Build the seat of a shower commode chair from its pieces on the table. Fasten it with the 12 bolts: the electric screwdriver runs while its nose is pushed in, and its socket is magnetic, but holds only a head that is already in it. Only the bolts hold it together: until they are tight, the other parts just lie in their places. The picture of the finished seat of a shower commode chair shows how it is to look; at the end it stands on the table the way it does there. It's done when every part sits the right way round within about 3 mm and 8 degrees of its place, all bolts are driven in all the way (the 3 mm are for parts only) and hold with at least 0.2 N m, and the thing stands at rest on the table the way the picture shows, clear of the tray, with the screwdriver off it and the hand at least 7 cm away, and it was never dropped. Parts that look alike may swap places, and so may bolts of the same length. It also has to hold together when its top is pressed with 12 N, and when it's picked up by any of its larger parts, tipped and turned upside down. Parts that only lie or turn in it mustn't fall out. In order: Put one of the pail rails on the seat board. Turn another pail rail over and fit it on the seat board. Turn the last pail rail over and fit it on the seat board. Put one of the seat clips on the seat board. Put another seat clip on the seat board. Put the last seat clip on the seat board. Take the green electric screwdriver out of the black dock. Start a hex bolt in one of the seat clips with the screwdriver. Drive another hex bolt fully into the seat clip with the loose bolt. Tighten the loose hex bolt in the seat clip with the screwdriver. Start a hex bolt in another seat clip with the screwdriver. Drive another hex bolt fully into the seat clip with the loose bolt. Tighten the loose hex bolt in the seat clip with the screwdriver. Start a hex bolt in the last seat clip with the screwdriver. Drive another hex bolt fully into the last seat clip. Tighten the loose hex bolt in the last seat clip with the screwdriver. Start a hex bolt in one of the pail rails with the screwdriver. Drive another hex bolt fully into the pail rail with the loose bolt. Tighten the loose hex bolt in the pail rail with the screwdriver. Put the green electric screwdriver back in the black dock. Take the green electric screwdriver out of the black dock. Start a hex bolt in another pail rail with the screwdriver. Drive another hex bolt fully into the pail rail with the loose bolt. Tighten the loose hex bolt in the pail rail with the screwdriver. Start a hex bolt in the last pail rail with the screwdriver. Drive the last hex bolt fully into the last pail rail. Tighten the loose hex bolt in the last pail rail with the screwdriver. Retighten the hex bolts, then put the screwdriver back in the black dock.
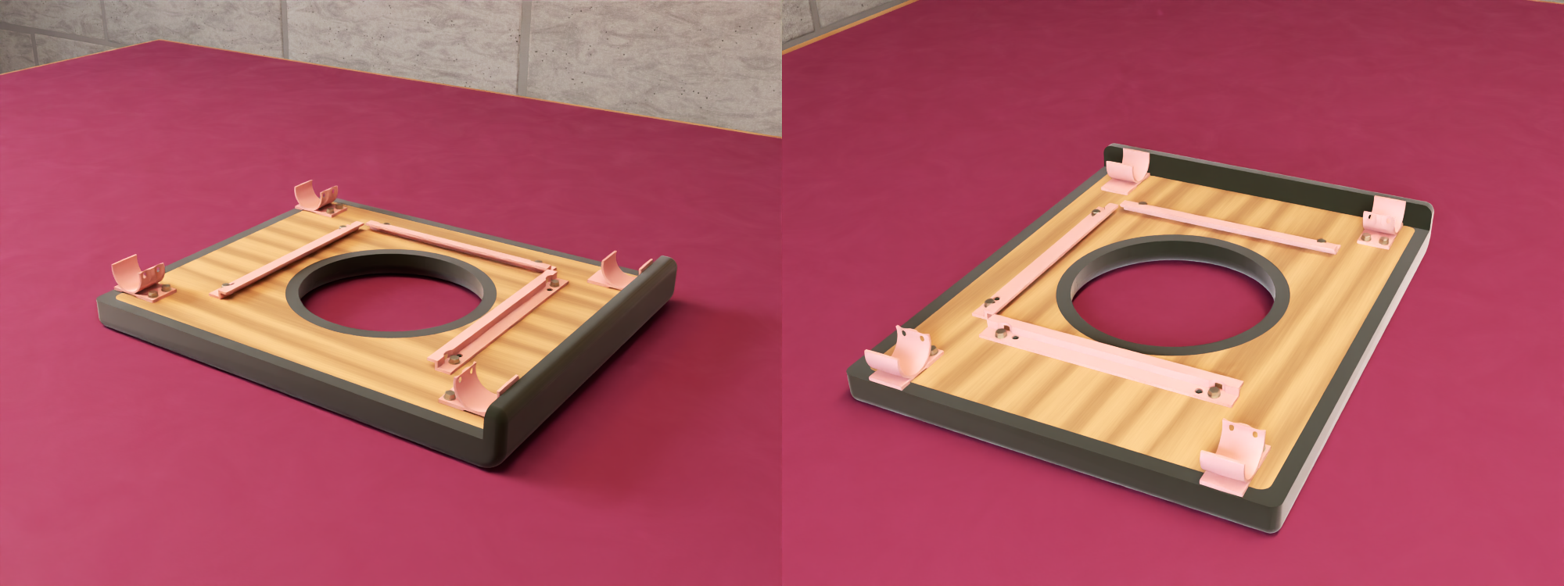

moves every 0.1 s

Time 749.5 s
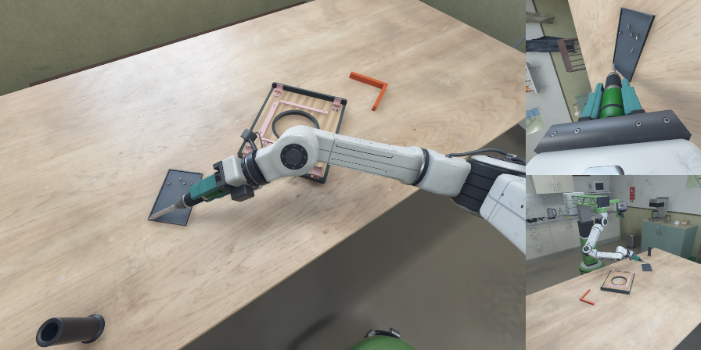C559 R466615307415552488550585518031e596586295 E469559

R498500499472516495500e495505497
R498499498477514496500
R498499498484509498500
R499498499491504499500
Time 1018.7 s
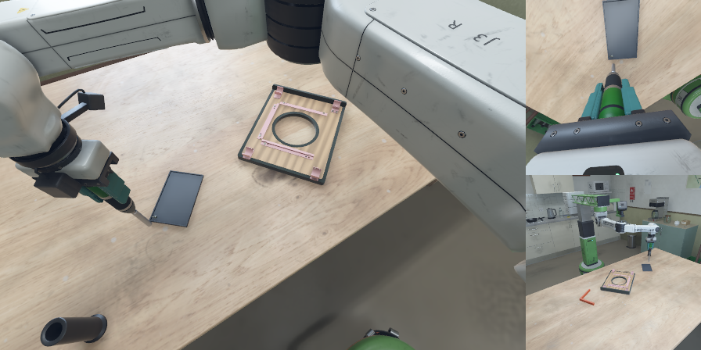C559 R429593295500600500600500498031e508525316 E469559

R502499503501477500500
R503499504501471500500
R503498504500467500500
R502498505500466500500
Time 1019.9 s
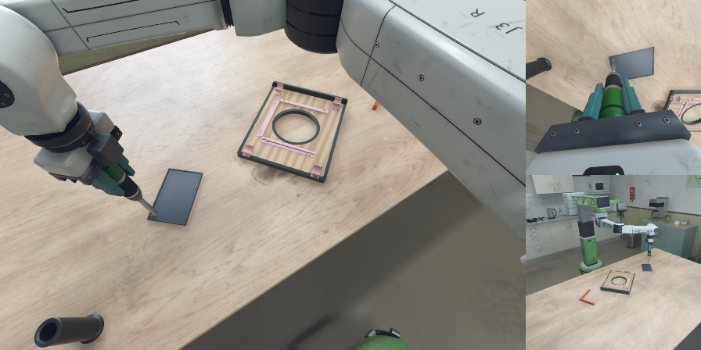C560 R437591303499600500511500599031e517524320 E469559

R503497504500466500500
R503500504500469500500
R502500503500474500500
R501500502500482500500
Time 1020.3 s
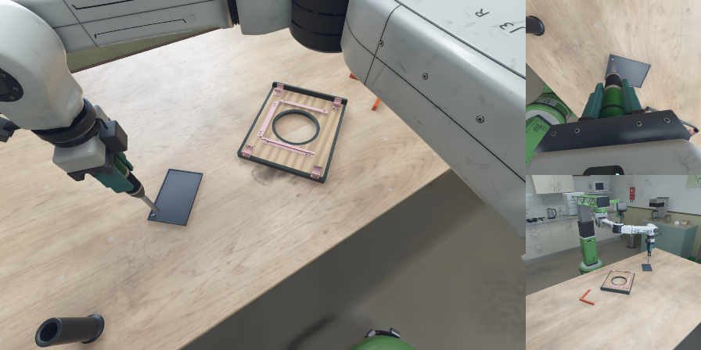C559 R439593304499600500470500595031e520527320 E469559

R501501501500490500500
hold
hold
hold
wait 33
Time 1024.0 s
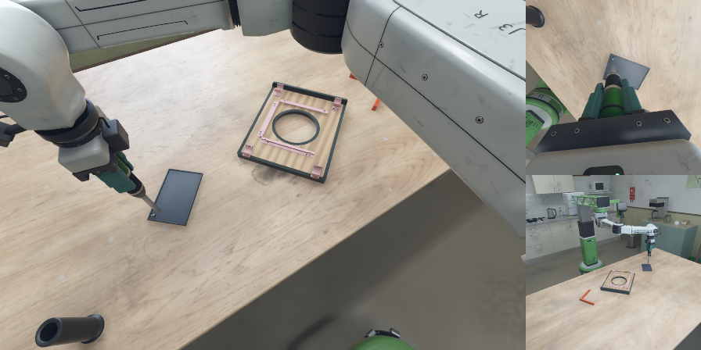C559 R439594304499600500464500593031e520527320 E469559

R498500499
R495503498
R493506497
R492507497
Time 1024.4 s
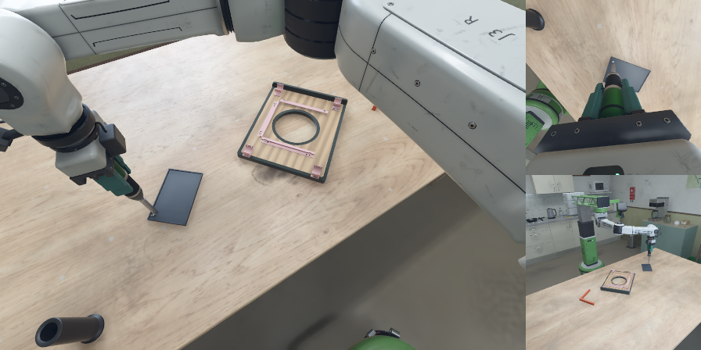C559 R437596303499600499464500593031e518528319 E469559

R494506498
R497505499
R500502499500498500500
R501502500500495500500
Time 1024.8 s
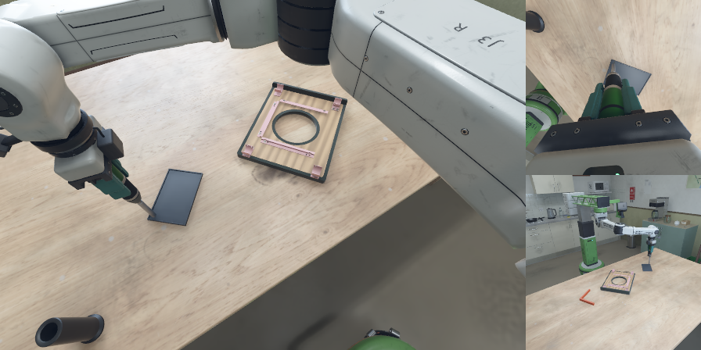C559 R435598302499600499462500593031e516529319 E469559

R505502501500487500500
R510501501500478500500
R509501501500478500500
R505501500500486499500
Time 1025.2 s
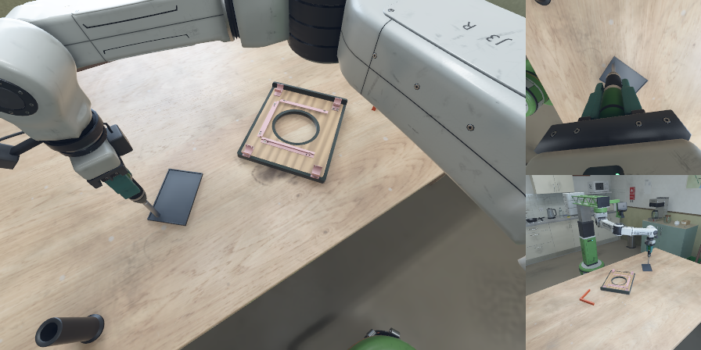C559 R438598303498600498439500580031e519530320 E469559

R499500499501493499500
R495500497
R493500497
R493500497
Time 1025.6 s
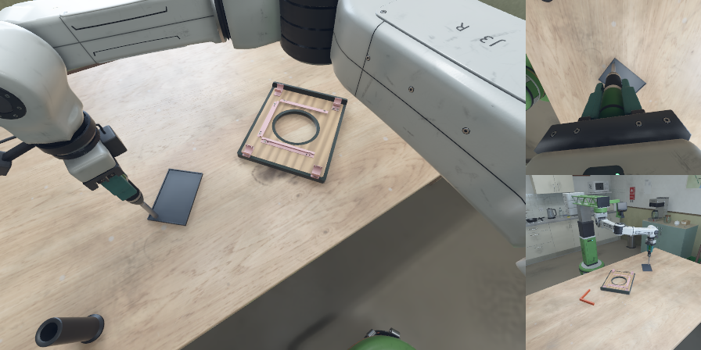C559 R436598302500600499437500577031e517529319 E469559

R494500498
R496500498
R499498500
R501494501
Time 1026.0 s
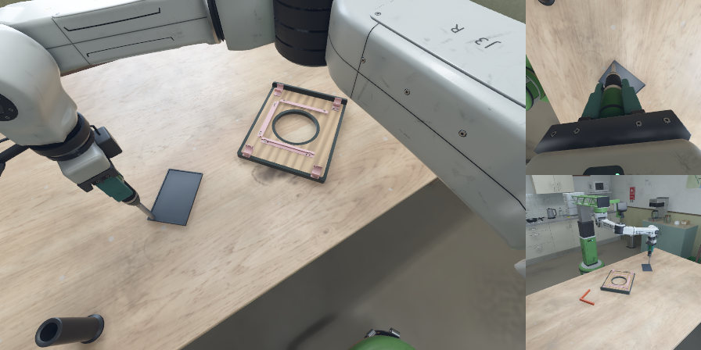C559 R435597301500600499437500577031e516529318 E469559

R504490504
R507488506
R508490507
R507493505
